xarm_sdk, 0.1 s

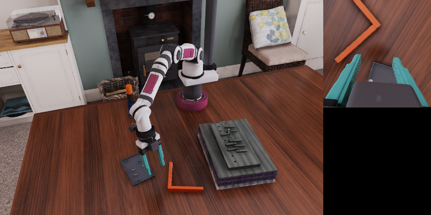R 464 -313 839, 17 11 -98, 43 -90 -2, 55. Camera 1127 -416 1604, -79 17 -59, 25 97 -5
arm.set_servo_cartesian([464.3, -312.8, 839.0, -178.6, -11.7, 25.0])
arm.set_gripper_position(585)

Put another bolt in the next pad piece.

arm.set_servo_cartesian([465.7, -344.4, 815.0, -180.0, -11.8, 17.3])
